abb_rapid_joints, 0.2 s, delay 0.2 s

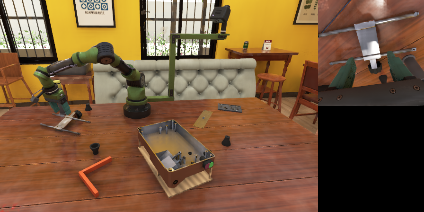R joints 24 52 -67 95 10 87 84, 122 -391 93, -23 13 -97, -47 -88 -1, 68. Camera 1075 -5 535, -90 12 -42, 13 99 1
MoveAbsJ [24.2,51.9,-67.1,94.7,10.2,87.4,84.0], vmax, fine, tool0;
g_MoveTo 68.4;

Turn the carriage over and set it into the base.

MoveAbsJ [24.0,55.3,-65.0,98.5,16.4,79.5,84.4], vmax, fine, tool0;
